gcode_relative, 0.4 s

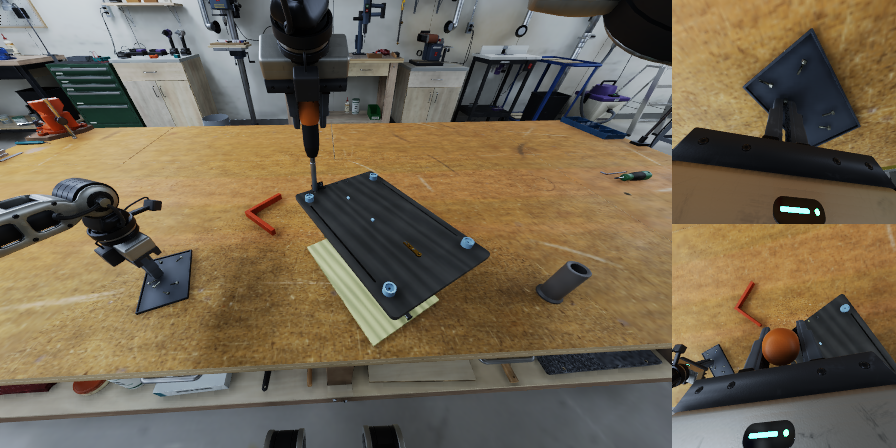R 539 29 319, 49 4 -87, 7 -100 0, 35. L 450 409 15, 0 0 -100, -49 -87 0, 6. Base. Head -2 42. Camera 123 -3 446, 74 -3 -67, -3 -100 0

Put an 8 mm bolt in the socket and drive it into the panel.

T1 G91 G1 X-4.0 Y-1.9 Z0.0 A0.0 B0.0 C0.0 S24.6
T2 G91 G1 X0.0 Y0.0 Z0.0 A0.0 B0.0 C0.0 S0.0
